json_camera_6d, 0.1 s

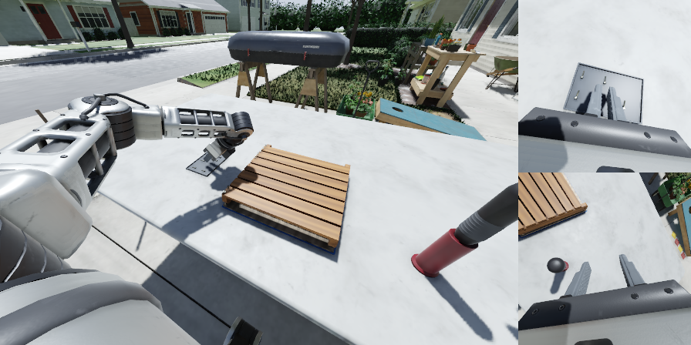R 428 -51 215, 3 20 98, 66 -74 13, 52. L -181 -56 636, -63 36 69, 43 -58 69, 11. Base. Head 28 40. Camera 400, 0 -76 -64
{"right": {"position": [0.428, -0.051, 0.215], "rotation": [-0.753, -0.640, 0.156, 0.658, -0.742, 0.132], "gripper": 0.052}, "left": {"position": [-0.181, -0.056, 0.636], "rotation": [-0.651, -0.729, -0.211, 0.427, -0.582, 0.692], "gripper": 0.011}, "base": [0.000, 0.000, 0.000], "head": [0.489, 0.700]}

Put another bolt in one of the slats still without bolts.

{"right": {"position": [0.428, -0.051, 0.215], "rotation": [-0.753, -0.640, 0.157, 0.658, -0.742, 0.132], "gripper": 0.052}, "left": {"position": [-0.192, -0.057, 0.641], "rotation": [-0.652, -0.729, -0.211, 0.427, -0.582, 0.692], "gripper": 0.011}, "base": [0.000, 0.000, 0.000], "head": [0.487, 0.700]}
